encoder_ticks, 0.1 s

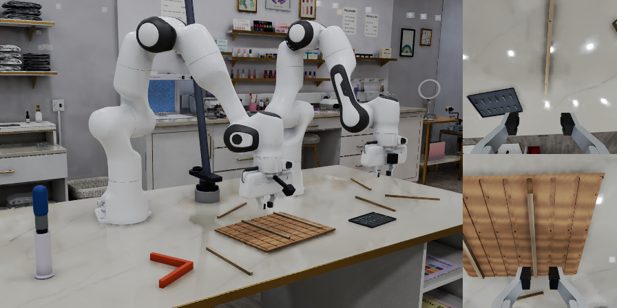R joints 24 16 13 138 -9 27 39, 448 -50 101, -1 -1 -100, 10 -99 1, 22. L joints -10 -2 -12 156 -1 26 -26, 434 509 137, 0 0 -100, 8 100 0, 52. Camera 1574 -922 509, -82 54 -17, 55 84 1
2323,2233,2201,3616,1946,2353,2489,22,1932,2026,1916,3821,2041,2345,1753,52

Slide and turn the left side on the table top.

2349,2276,2193,3617,1923,2307,2523,22,1897,2066,1880,3844,2066,2284,1654,52
